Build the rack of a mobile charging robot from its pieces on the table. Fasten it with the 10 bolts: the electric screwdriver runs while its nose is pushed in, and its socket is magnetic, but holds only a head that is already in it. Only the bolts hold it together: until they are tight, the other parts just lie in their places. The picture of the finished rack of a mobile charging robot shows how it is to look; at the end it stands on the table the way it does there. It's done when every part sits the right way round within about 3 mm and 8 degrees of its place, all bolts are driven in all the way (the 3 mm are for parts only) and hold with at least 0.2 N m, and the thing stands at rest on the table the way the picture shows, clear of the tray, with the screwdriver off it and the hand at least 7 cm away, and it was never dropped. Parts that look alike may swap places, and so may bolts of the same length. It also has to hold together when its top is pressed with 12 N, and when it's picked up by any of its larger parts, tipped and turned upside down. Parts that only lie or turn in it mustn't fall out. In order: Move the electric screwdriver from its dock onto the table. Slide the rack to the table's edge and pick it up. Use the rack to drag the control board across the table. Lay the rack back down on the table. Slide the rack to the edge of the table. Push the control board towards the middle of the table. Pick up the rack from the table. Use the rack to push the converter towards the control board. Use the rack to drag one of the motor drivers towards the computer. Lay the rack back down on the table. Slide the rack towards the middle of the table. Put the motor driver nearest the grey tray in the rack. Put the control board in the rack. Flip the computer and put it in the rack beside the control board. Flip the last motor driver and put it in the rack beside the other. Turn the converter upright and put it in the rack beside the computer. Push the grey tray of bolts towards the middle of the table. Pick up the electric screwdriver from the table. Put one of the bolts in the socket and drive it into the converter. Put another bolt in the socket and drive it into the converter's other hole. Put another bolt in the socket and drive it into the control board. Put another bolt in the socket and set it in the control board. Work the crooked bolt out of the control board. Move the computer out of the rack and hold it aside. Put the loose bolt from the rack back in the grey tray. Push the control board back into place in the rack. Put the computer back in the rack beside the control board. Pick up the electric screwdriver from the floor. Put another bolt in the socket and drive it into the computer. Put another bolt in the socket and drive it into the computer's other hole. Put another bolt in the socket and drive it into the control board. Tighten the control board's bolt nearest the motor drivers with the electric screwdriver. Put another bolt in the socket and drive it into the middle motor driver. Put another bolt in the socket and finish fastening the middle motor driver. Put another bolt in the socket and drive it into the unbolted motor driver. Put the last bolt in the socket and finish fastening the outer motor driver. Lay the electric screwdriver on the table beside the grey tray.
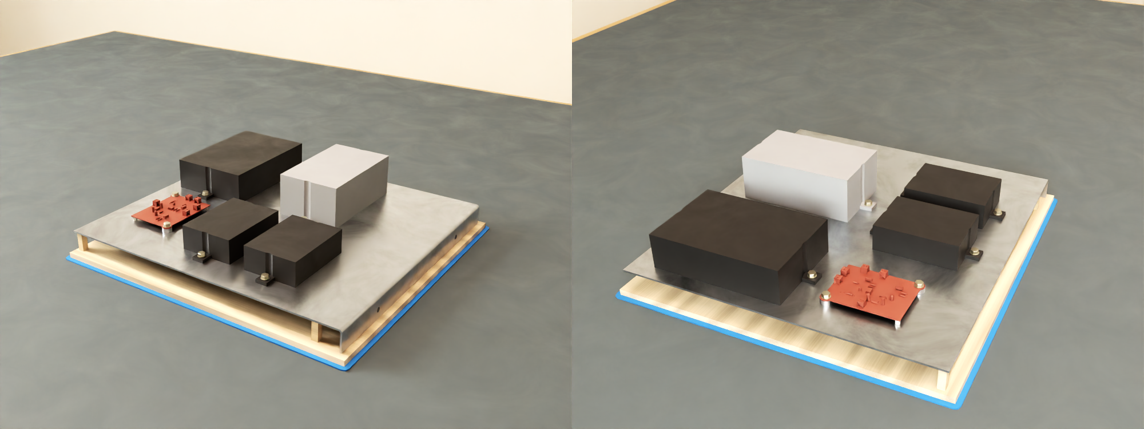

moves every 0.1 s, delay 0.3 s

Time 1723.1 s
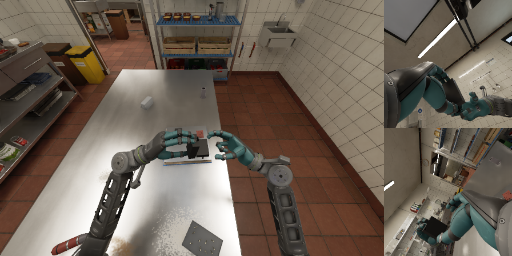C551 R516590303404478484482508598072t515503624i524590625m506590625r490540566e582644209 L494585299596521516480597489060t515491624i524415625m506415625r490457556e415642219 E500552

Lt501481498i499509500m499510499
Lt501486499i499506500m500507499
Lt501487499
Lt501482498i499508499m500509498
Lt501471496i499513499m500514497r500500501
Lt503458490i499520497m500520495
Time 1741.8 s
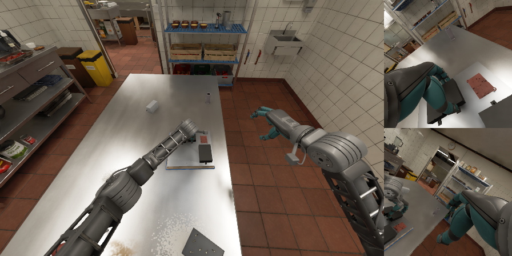C551 R564596329485587548473450582072t515503624i524590625m506590625r490540566e623616226 L498666370500600500503500400061t515491624i524415626m506415625r490457555e443610273 E503550

Lt502476497m499512498
hold
Lt502475497
Lt501474496i499512499m500513497
Lt501473496i499513499
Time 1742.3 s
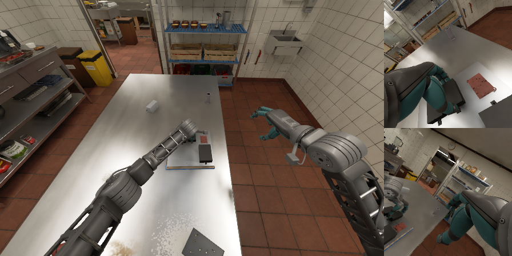C551 R564596329485587548473450582072t515503624i524590625m506590625r490540566e623616226 L498666370500600500503500400061t515491624i524415625m506415625r490457555e443610273 E503550

Lm500514498
hold
Lm500513498
hold
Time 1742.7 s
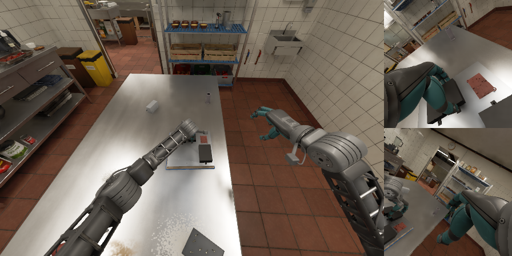C551 R564596329485587548473450582072t515503624i524590625m506590625r490540566e623616226 L498666370500600500503500400061t515491624i523415625m506415625r490457555e443610273 E503550

hold
Lt501474496i500512499
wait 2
L500500500
L499503500501501501500
L499507499502501501500t501475497
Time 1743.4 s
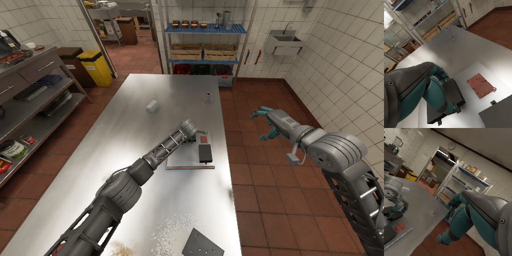C551 R564596329485587548473450582072t515503624i524590625m506590625r490540566e623616226 L498666370500600500503500400061t515491624i524415625m506415626r490457555e443610273 E503550

L499507499
L500505500i499511500m499512498
hold
L501501500t502475497
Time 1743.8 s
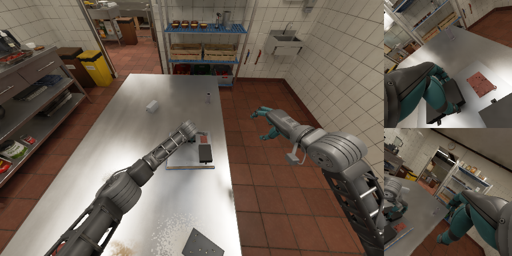C551 R564596329485587548473450582072t515503624i524590625m506590625r490540566e623616226 L498668370499600501502501400061t515491624i524415625m507415626r490457555e443611273 E503550

Lt502473496i499513499m500514497
Lt502471495i499514499m500515497
Lt502470495
hold
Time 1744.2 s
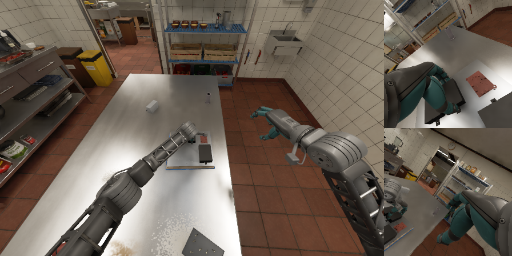C551 R564596329485587548473450582072t515503624i524590625m506590625r490540566e623616226 L498669370499600501502502400061t515491624i524415626m506415626r490457555e443612272 E503550

Lt502471495
hold
L499501500t502472496i499513499m500514497
L500502500t502473496
L500503500t502474496
L500503500i499512499m499513497
R500500500 Lt502475497m499512498
L500504499i499511499
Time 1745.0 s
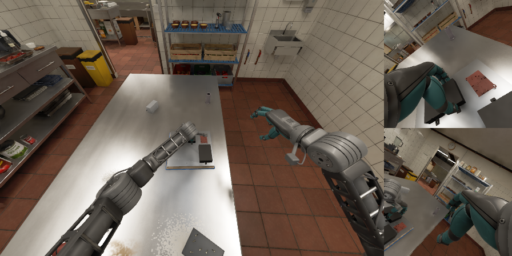C551 R563596329485587548473450582072t515503624i524590625m506590625r490540566e623616226 L498669370499600501502502400061t515491624i524415626m507415625r490457555e443612272 E503550

Lt502476497i499510499m500511498
hold
L500503499
Lt502475497i500511500m500512498
Lt502474497e504506496
hold
Lt502472496i499512499m500513498
Lt502471495i499513499m500514497
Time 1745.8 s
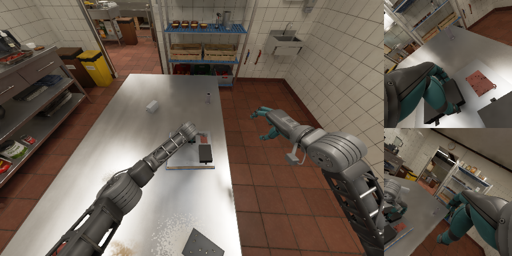C551 R563596329485587548473450582072t515503624i524590625m506590625r490540566e623616226 L498669370499600501502501400061t515491624i523415625m506415625r490457555e443612272 E503550

Lt502470495
Lt502471495
Lt502471496m500514498
Lt502472496m500513498
Lt502474496i499512499
Lt502475497i499511499m500512498
Lt502476497m500511498
Li499510499
Lt502477497
Li500510500
hold
Lt502476497
Lt502474497i499512500m500512498
Lt502473496m500513498
Lt502472496i499513499
Lt503471496m499514498
Li499514499
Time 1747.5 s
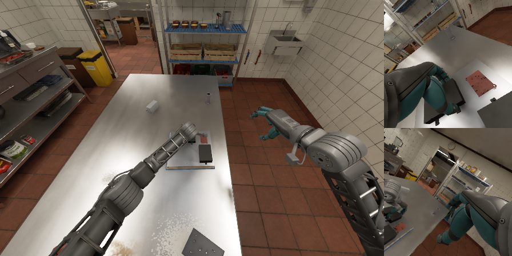C551 R563595329485587548473450582072t515503624i524590625m506590625r490540566e623616226 L498669370500600502502502400061t515491624i523415626m506415625r490457555e444613271 E503550

Li499513499
Lt503472496
Li499512499m500513498
Lt502473496
hold
Lt502474497m500512498
Li500511500
hold
Lt502475497
Lt503473496i499512499m500513498
Lt503471496i499513499m500514498
Lt503470495
hold
hold
Lt503471496
Lt503472496
Lt503473496i499512499m500513498
Lt502474497m500512498
Lt502475497i499511499
Lt502476497
Lm500511498
hold
Lt502475497m500512498
hold
Lt503474497
hold
hold
Lm500513498
Lt503473496i500512499
hold
hold
hold
hold
Lt502474497
Lm500512498
Li499511500
Lt502475497
hold
Lt502473496i499512499m499513498
Lt503471496i499513499m499514498
hold
hold
hold
hold
Lt503472496
hold
hold
Lm500513498
hold
hold
hold
hold
Li499512499
hold
hold
hold
hold
Lt503473496
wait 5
Lt502473496
hold
hold
hold
hold
Lt501484499i500507500m500508499
Lt500497500i500501500m500501500
Lt500502500i500498500m500498500
Lt500503500i500496500m500496500
Lt500508500i500492500m500493500r500501502
Lt500511500i500489500m500489500r500501505
Lt500507500i500494500m500493500r500503506
Lm500497500r500502506
L500496500t501499500m500501500r500501505
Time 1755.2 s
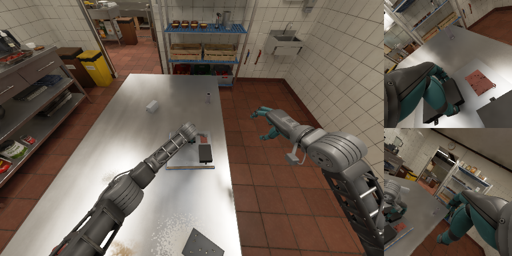C551 R563595329485587548473450582072t515503624i524590625m506590625r490540566e623616226 L498670369499600501502501400070t514496624i523410626m506411626r490457556e444613271 E503550

L500487500r500500504
L499477500
L498470500
L497468499
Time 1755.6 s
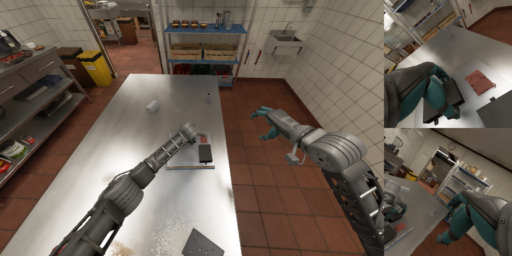C551 R563595329485587548473450582072t515503624i524590625m506590625r490540566e623616226 L498670369499600501502501400083t515503624i523404626m506404626r490460563e444613271 E503550

L494467496501501500500
L488468492503502499500
L479467486505504499500e459506495
L472466482507506498500
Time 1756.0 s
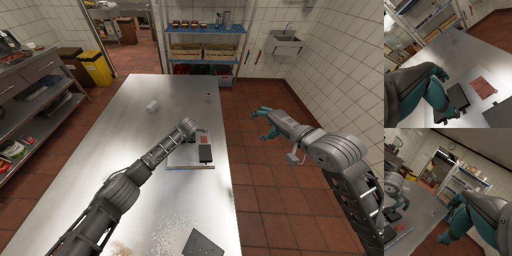C551 R563595329485587548473450582072t515503624i524590625m506590625r490540566e623616226 L498659369499600502502502400082t515502624i523404626m506405626r490460566e441612272 E503550

L468465479508507498500
L468466477508507498500
L468467477508507499500
L467467478508507498500
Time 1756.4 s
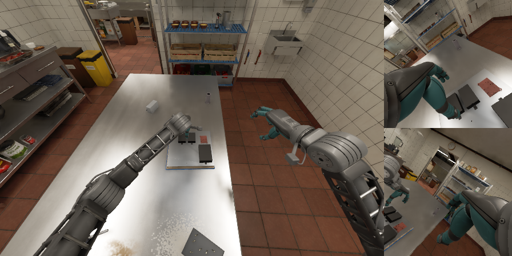C551 R563595329485587548473450582072t515503624i524590625m506590625r490540566e623616226 L490644365501600509497509400082t515502624i523404626m506405626r490460566e426614271 E503550

L467468478508507498500
L466467478508507498500e455492479
L467466478508507498500
L467466478508506498500
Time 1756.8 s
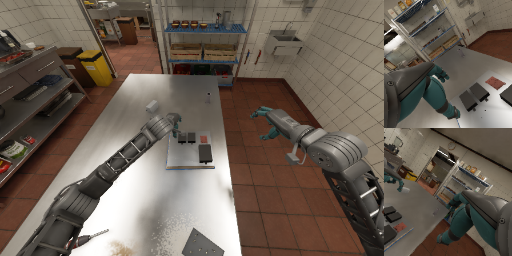C551 R563595329485587548473450582072t515503624i524590625m506590625r490540566e623616226 L477630356505598521487522403082t515502624i523404626m506405626r490460566e406616263 E503550

L468467478508506498500
L468468477508507499500
L467468478508507498500
L467468479508507498500
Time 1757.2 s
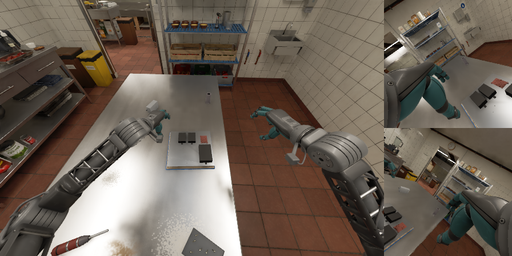C551 R563595329485587548473450582072t515503624i524590625m506590625r490540566e623616226 L464616347510594532479534408082t515502624i523404626m506405626r490460566e388612254 E503550

L470472482507506498500
L477477485505504499500
L485485490503503499500
L491491494502502499500
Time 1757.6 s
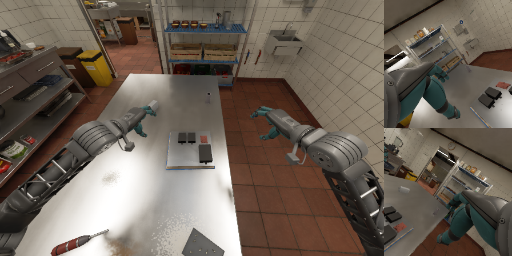C551 R563595329485587548473450582072t515503624i524590625m506590625r490540566e623616226 L450603338515589542471545415082t515502624i523404626m506405626r490460566e373605240 E503550

hold
hold
hold
hold
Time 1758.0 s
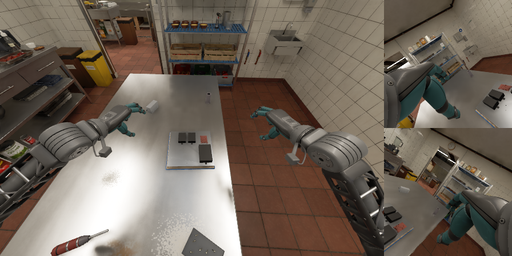C551 R563595329485587548473450582072t515503624i524590625m506590625r490540566e623616226 L443596333519587546468550420082t515502624i523404626m506405626r490460566e365597231 E503550

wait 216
B500501501
B500504506
B500509515
B501515525
B501521535
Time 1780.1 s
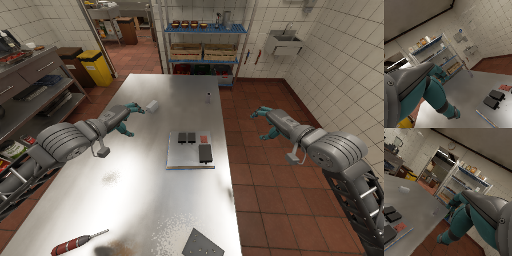C551 R563595329485587548473450582072t515503624i524590625m506590625r490540566e623616226 L443595333519586547468550420082t515502624i523404626m506405626r490460566e365597231 E503550

B501527544
B502532553
B504537560
B506542567
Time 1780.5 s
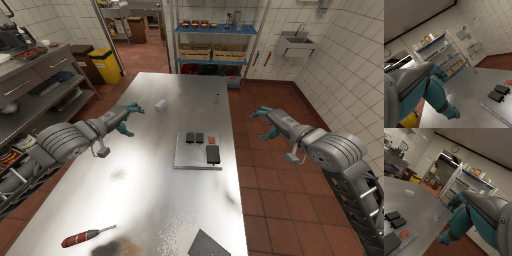C550 R559595332485587548473450582072t515503624i524590625m506590625r490540566e619616228 L439595334519586547469550419082t515502624i523404626m506405626r490460566e361596232 E503550

B509547573
B512550578
B516552581
B519553584
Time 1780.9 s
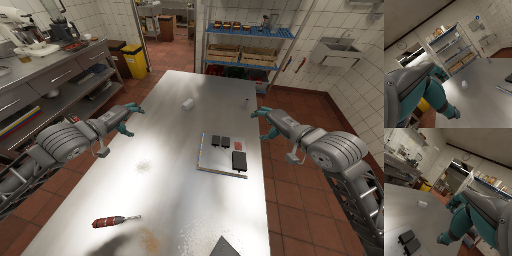C551 R559594333484587547472450582072t515503624i524590625m506590625r490540566e620615231 L439595334518586547470550419082t515502624i523404626m506405626r490460566e362596230 E503550

B523553585
B526551586
B529549585
B530545583
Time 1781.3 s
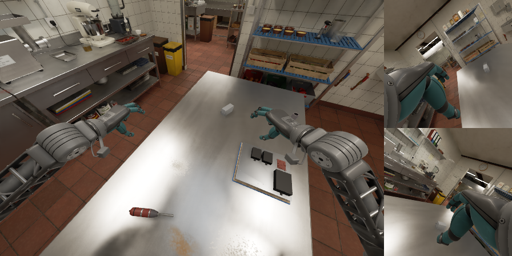C550 R558594335484587547471450582072t515503624i524590625m506590625r490540566e619615233 L437594335518586547470550419082t515502624i523404626m506405626r490460566e361596231 E503550

B532541579
B532537575
B531532570
B529527563
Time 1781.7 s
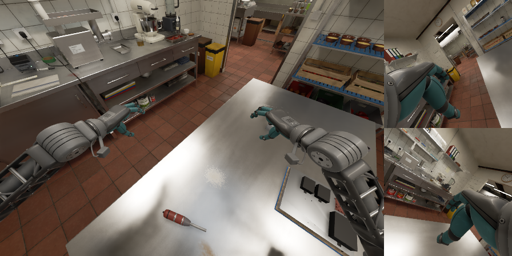C551 R561597330484587547471450582072t515503624i524590625m506590625r490540566e623618228 L440597330518586547470550419082t515502624i523404626m506405626r490460566e365599226 E503550

B526522556
B523518548
B519513539
B515510529
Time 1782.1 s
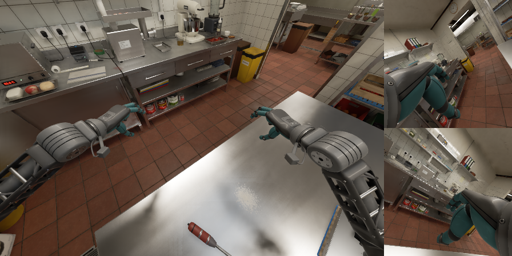C550 R561595334484587547472450582072t515503624i524590625m506590625r490540566e622616232 L441595336518586547469550419082t515502624i523404626m506405626r490460566e364597233 E503550

B510506520
B505503510
hold
hold
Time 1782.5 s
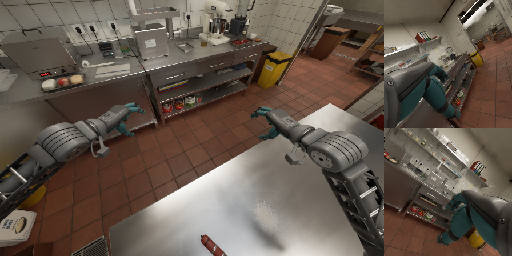C550 R561595328485587548474450583072t515503624i524590625m506590625r490540566e619616224 L441595333520586546467550420082t515502624i523404626m506405626r490460566e362597232 E503550

hold
hold
hold
hold
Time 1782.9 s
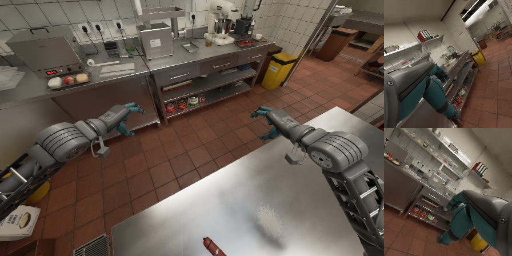C550 R565594330485587548474450583072t515503624i524590625m506590625r490540566e623615227 L445594335519586546467550420082t515502624i523404626m506405626r490460566e365596233 E503550

hold
hold
hold
hold
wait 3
